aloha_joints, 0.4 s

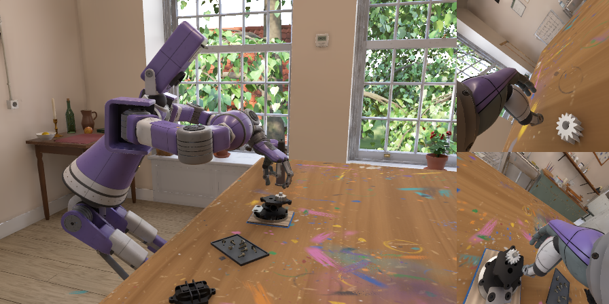R joints 119 53 -83 118 49 -104 95, 539 -241 893, 2 -8 -100, 79 -61 7, 50, tips 16 14 124, 24 80 125, 6 80 125, -10 40 66. L joints 103 72 -89 101 11 -42 69, 623 406 807, 40 28 -87, -91 3 -40, 52, tips 15 -13 124, 24 -80 126, 6 -80 125, -10 -40 66. Torso joints 310. Base. Camera 396 -1368 1256, -1 97 -22, 100 1 -1
[1.796, 1.265, -1.559, 1.767, 0.187, -0.725, 1.201, 0.54, 0.015, -0.013, 0.124, 0.024, -0.080, 0.126, 0.006, -0.080, 0.125, -0.010, -0.040, 0.066, 2.075, 0.917, -1.444, 2.065, 0.848, -1.824, 1.666, 0.52, 0.016, 0.014, 0.124, 0.024, 0.080, 0.125, 0.006, 0.080, 0.125, -0.010, 0.040, 0.066, 0.310, 0.000, 0.000, 0.000]

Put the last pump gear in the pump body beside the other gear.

[1.867, 1.290, -1.573, 1.790, 0.448, -0.733, 1.039, 0.54, 0.015, -0.013, 0.124, 0.024, -0.080, 0.126, 0.006, -0.080, 0.126, -0.010, -0.040, 0.067, 2.075, 0.916, -1.444, 2.065, 0.848, -1.824, 1.666, 0.53, 0.015, 0.014, 0.124, 0.023, 0.080, 0.125, 0.007, 0.080, 0.125, -0.010, 0.040, 0.066, 0.310, 0.000, 0.000, 0.000]
